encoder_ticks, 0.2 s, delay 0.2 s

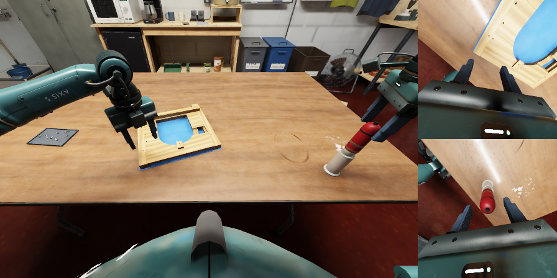R joints 101 75 -82 100 -83 108 -44, 414 -414 192, 0 1 -100, 94 -34 0, 69. L joints 85 46 -76 105 -91 100 -82, 450 199 112, 0 0 -100, 64 -77 0, 59. Torso joints 269. Base. Head 0 44. Camera 111 0 441, 72 0 -69, 0 -100 0
3201,2901,1112,3183,1098,3274,1548,69,3010,2577,1179,3243,1013,3187,1116,59,269,0,0,2048,2049,2548

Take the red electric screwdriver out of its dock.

3155,2921,1096,3209,1077,3215,1546,69,3011,2577,1179,3243,1013,3187,1116,59,269,0,0,2048,2049,2548
